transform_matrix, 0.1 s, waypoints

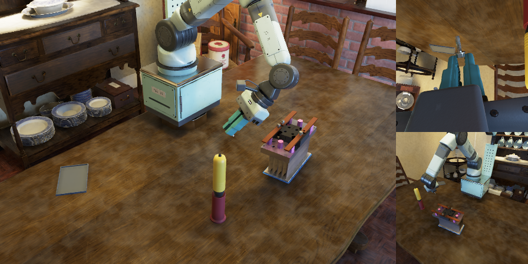R 406 -210 224, -46 -47 -75, 87 -43 -25, 10. Camera 1024 -1010 877, -57 61 -55, 73 68 0
matrix: 0.202 0.867 -0.456 0.406 0.769 -0.429 -0.475 -0.210 -0.607 -0.254 -0.753 0.224; gripper: 0.010

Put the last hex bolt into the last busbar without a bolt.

matrix: 0.142 0.891 -0.432 0.429 0.704 -0.398 -0.589 -0.167 -0.696 -0.220 -0.683 0.236; gripper: 0.000
